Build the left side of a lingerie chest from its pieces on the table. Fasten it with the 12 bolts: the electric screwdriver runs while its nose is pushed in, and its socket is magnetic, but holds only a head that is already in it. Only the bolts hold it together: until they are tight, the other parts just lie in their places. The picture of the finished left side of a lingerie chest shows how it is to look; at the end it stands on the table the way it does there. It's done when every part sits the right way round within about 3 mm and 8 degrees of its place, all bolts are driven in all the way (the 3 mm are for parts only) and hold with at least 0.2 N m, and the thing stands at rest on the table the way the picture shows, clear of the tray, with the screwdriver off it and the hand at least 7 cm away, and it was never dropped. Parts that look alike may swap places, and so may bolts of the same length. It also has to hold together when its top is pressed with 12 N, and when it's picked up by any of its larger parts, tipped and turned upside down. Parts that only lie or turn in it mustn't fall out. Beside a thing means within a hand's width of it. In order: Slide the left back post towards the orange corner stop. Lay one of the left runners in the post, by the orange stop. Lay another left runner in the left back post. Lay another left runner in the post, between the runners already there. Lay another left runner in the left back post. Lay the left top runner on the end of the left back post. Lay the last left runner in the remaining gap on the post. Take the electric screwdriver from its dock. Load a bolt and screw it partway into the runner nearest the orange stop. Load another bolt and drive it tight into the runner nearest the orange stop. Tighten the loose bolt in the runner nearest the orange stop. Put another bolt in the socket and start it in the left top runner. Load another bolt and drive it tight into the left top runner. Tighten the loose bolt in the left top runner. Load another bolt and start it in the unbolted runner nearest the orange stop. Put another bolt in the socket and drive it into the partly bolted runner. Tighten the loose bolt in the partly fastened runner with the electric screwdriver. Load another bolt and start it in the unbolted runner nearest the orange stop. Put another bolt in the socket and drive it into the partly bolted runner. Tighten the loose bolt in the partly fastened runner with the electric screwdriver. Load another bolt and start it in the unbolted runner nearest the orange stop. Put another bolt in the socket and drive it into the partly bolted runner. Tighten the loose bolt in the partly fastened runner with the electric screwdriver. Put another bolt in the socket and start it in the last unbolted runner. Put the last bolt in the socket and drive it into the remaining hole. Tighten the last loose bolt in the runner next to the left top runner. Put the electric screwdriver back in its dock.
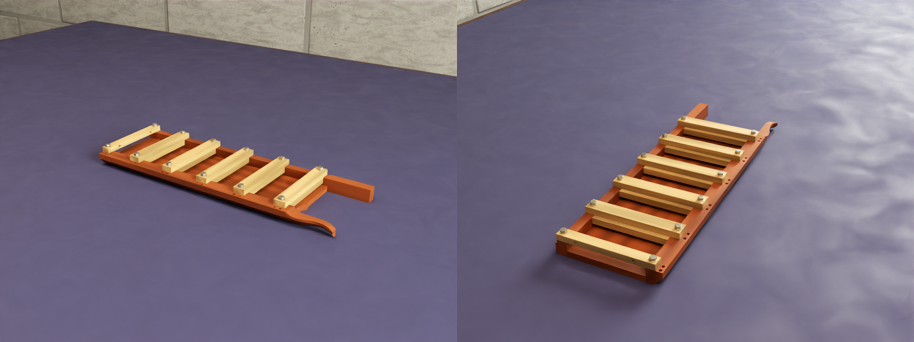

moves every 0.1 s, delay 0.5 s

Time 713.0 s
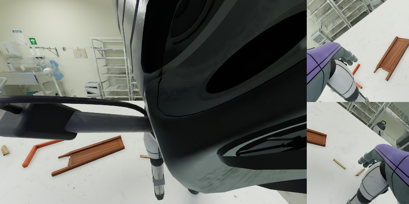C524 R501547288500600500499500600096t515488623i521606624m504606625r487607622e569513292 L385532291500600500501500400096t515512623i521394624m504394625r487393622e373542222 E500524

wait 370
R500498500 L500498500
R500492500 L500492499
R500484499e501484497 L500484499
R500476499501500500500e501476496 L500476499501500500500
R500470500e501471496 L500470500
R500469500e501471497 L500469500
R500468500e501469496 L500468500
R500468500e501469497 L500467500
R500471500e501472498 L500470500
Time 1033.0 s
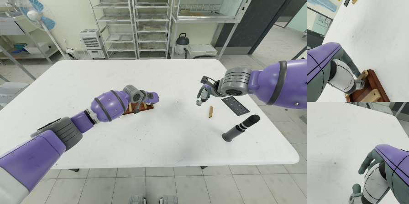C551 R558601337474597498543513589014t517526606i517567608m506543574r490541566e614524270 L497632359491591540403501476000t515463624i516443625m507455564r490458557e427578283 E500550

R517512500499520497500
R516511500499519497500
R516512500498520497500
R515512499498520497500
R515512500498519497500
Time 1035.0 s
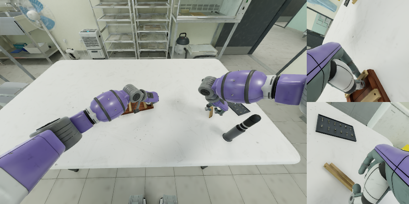C551 R589626338501600502596499472014t517526606i517567608m506543574r490541566e595539289 L497630359491591540403501476000t515463624i516443625m507455564r490458557e427578283 E500550

hold
R500500500
hold
hold
hold
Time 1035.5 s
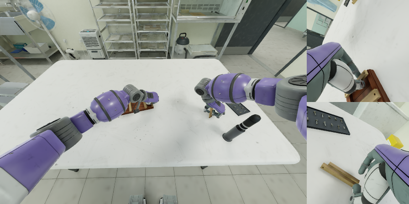C551 R589633338503600498591496458014t517526606i517567608m506543574r490541566e589545292 L497631359491591540403501476000t515463624i516443625m507455564r490458557e427578283 E500550

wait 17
L501500500501500500500
L502500499503498500500
L502501498503498499500
L501501498502499499500
hold
L500501500
hold
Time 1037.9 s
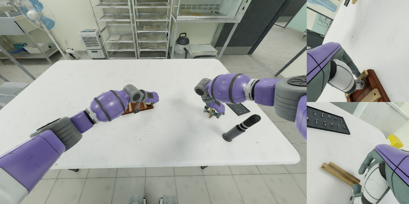C551 R589633338503600498591496458014t517526606i517567608m506543574r490541566e589545292 L497631359491591541403501475000t515463624i516443625m507455564r490458557e427579282 E500550

hold
hold
hold
hold
hold
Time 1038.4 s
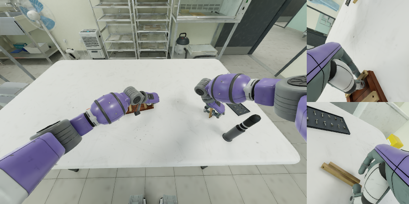C551 R589633338503600498591496458014t517526606i517567608m506543574r490541566e589545292 L498631359491590543404503474000t515463624i516443625m507455564r490458557e427580281 E500550

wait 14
Lt501494498i501506498
Lt500498499i500502499
L500499500t500501500i500499500
Lt500501500i500499500
Lt500502500i500498500
Lt500502500i499498500
Lt500506500i499494500m500500502r500501501
Lt500506500m500501505r500501505
Li500497500m500501507
Li500499500m499501507r500501506
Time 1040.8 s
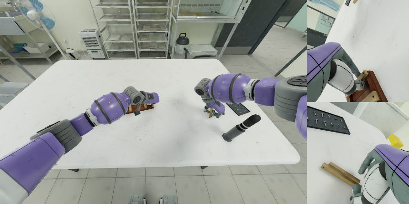C551 R589633338503600498591496458014t517526606i517567608m506543574r490541566e589545292 L498631359491590543404503474001t515465625i516441625m507455564r490458557e427579281 E500550

Lt500502500i500499500m499500505r500501505
Lt500503500i500497500
Lm500500502
Lr500500501
hold
